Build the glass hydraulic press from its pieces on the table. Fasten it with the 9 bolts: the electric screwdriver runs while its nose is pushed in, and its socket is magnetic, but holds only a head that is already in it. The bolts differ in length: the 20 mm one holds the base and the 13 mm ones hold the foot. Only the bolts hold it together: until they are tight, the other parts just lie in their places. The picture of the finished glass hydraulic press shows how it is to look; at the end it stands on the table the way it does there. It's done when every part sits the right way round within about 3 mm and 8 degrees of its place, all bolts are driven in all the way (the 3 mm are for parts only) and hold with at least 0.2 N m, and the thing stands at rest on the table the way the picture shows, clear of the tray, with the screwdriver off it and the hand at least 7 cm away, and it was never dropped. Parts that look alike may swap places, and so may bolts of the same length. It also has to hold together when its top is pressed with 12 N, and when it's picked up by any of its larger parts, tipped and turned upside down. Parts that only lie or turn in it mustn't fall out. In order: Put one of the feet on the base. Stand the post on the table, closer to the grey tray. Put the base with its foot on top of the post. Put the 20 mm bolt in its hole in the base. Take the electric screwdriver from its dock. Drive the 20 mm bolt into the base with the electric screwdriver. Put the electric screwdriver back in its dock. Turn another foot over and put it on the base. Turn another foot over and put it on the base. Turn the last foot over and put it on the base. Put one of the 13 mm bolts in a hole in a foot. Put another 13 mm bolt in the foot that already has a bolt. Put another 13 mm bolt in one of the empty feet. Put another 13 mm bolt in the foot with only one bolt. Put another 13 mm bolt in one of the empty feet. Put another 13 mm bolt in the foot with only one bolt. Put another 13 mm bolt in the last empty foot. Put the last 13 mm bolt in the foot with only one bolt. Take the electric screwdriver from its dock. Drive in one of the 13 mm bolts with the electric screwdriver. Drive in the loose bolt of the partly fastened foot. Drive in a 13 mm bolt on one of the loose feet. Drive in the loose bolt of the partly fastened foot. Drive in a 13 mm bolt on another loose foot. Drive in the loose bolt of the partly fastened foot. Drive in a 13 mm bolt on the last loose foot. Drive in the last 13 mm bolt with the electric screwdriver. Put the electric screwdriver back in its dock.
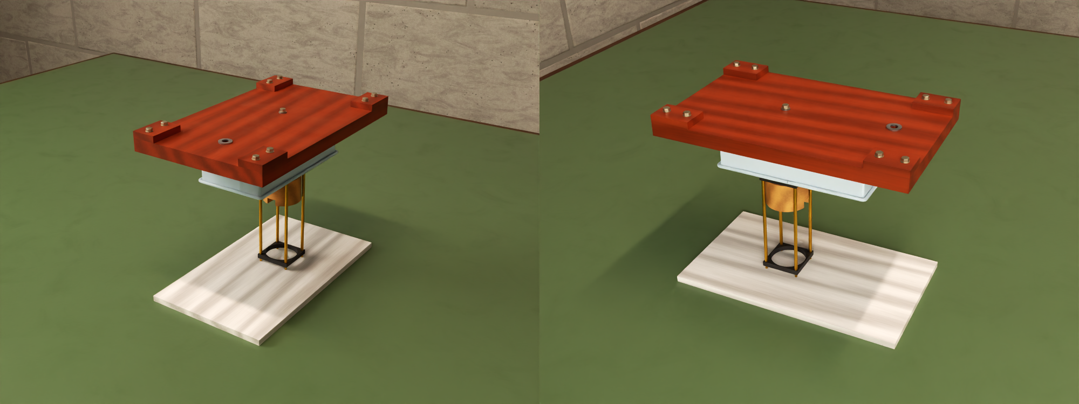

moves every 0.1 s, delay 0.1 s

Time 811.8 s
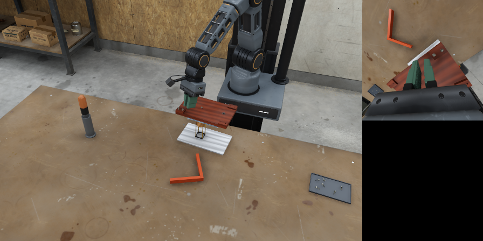C541 R516696496487596476444513582011e573605562

R524502462500502494500
R527505461500502494500
R529508462500502493500
R532510464501502493500
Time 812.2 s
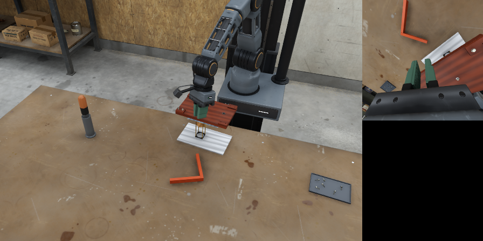C541 R526697480495597476448517584014e571607554

R536513466501503493500
R539515469501503493500
R541516472502503493500
R543516475502504493500
